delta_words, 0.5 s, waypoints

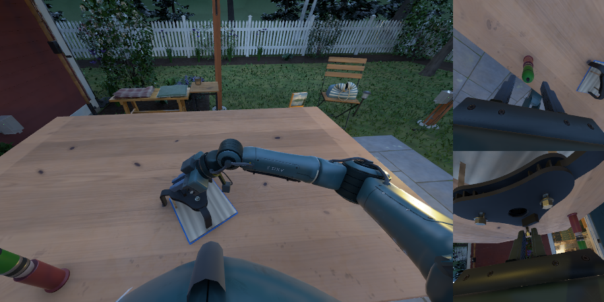R -153 395 298, -78 62 3, -2 2 -100, 13. L -422 265 94, 0 100 0, 83 0 55, 52. Base. Head -5 41. Camera 503, 0 66 75, 100 0 0

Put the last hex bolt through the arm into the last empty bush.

R right 4 down 1 tipleft 8 close 13 L right 0 B500500500
